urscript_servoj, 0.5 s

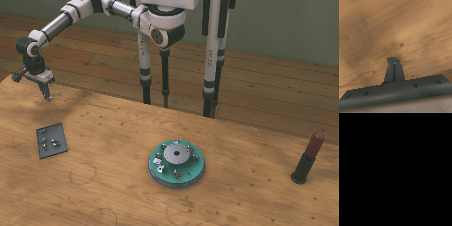R joints 114 95 -97 101 -86 82 -3, 466 -459 25, 0 0 -100, -18 -98 0, 3. Torso joints 549. Base. Camera 1236 345 869, -68 -23 -70, -31 95 -1
servoj([1.9856, 1.6635, -1.7001, 1.7634, -1.5034, 1.4256, -0.0549])
rq_move(249)
set_torso([0.549])
set_base([0.000, 0.000, 0.0000])

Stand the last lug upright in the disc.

servoj([1.9903, 1.6886, -1.6733, 1.7724, -1.4745, 1.4464, -0.0430])
rq_move(255)
set_base([0.000, 0.000, 0.0001])
